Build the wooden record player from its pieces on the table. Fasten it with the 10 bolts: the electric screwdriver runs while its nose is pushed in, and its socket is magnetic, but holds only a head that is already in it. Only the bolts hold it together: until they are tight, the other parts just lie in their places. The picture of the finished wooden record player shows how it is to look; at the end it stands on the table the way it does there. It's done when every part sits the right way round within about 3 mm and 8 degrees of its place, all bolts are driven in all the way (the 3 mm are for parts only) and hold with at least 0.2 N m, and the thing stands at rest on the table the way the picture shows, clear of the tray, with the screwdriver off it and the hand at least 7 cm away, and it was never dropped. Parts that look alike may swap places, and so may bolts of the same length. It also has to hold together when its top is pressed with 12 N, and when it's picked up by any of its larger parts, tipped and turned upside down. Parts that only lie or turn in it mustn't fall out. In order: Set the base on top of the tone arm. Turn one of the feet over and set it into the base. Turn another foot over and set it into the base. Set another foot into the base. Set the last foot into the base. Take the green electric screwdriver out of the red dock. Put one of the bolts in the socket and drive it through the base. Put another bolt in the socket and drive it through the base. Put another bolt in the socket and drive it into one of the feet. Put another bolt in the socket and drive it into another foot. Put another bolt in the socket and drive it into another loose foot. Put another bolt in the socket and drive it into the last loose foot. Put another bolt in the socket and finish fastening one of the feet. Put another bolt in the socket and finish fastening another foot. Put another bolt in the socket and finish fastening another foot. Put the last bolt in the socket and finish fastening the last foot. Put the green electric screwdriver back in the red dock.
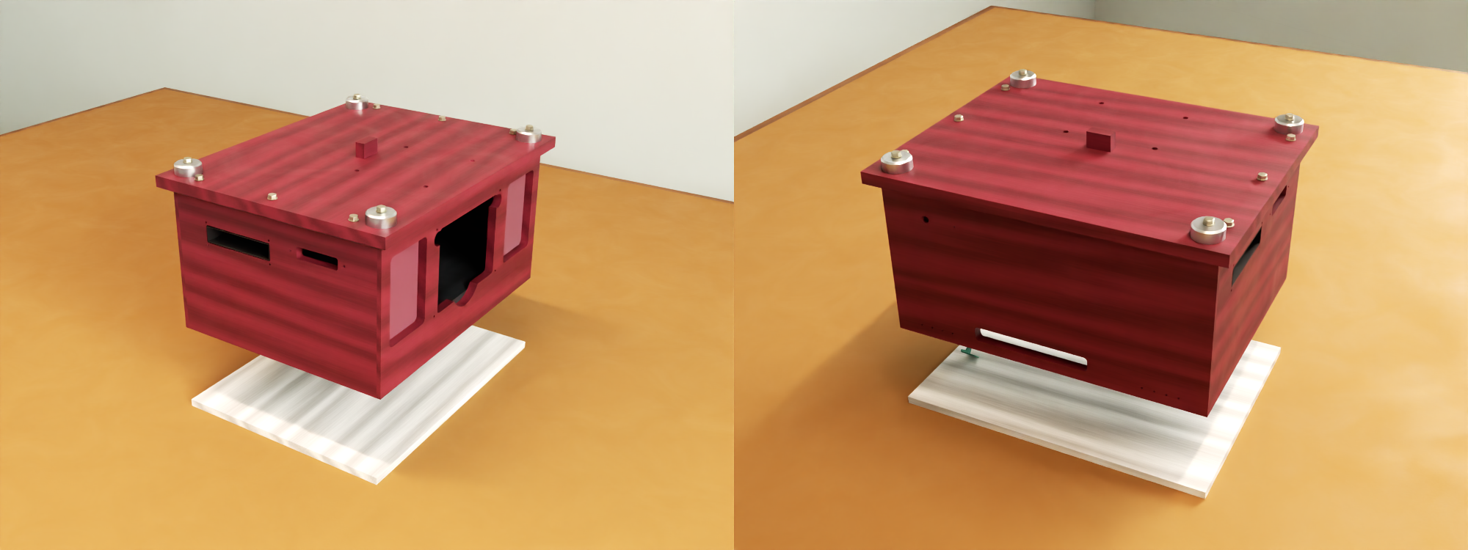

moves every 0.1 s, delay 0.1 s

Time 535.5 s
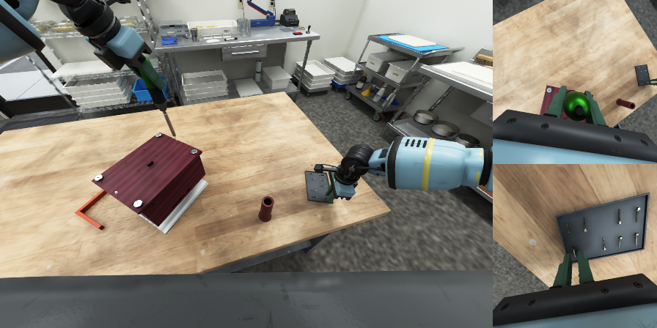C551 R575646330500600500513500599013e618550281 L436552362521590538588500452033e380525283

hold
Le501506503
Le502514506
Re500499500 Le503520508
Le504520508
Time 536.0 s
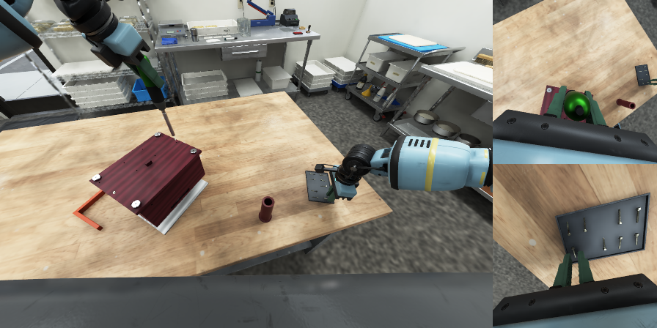C550 R575644328500600499513501599013e619549279 L436549360521590537588500452033e380525282

Le505517506
Re500505500 Le506524508
L501501501e507522509
Le509520509
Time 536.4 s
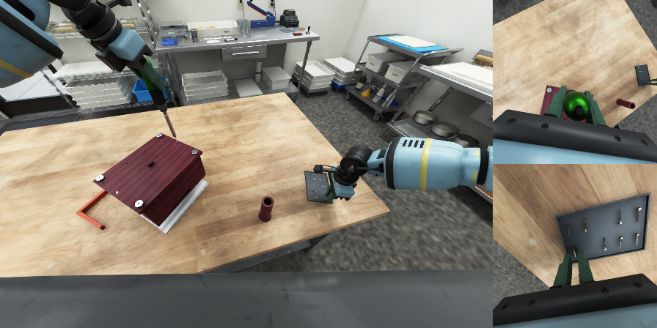C550 R575647330500600499513501599013e618550281 L436553362521590537588500452033e382538287

Le510519508
Le511519508
Le512520508
Le514519508
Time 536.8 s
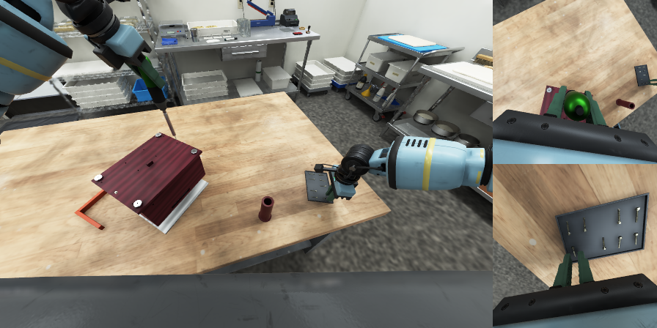C550 R575646330500600500513500599013e618550281 L437551361521590538588500452033e386546291

Le515519508
Le516518507
Le513514505
hold
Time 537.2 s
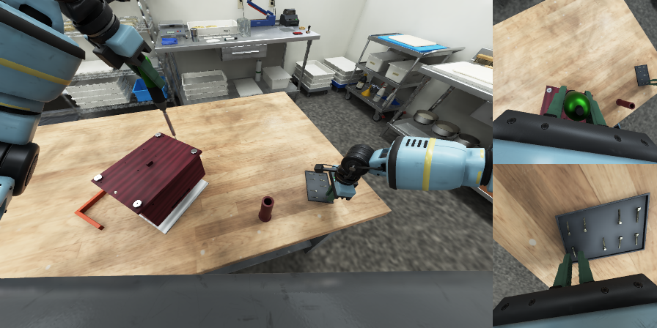C551 R575646329500600499513501599013e618550281 L436552361521590537588500452033e392554294

hold
hold
hold
hold
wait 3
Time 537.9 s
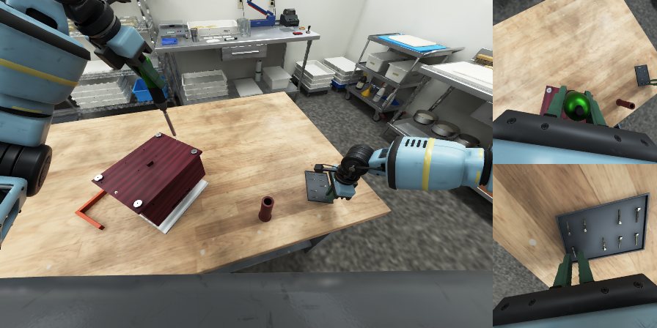C551 R575646330500600500513500599013e618550281 L437552362521590538588500452033e394556295

hold
hold
hold
hold
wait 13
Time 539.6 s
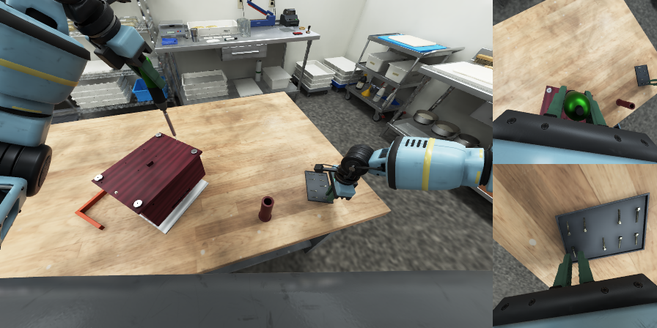C551 R575646330500600500513500599013e618550281 L437552362521590538588500452033e394556295

hold
hold
hold
hold
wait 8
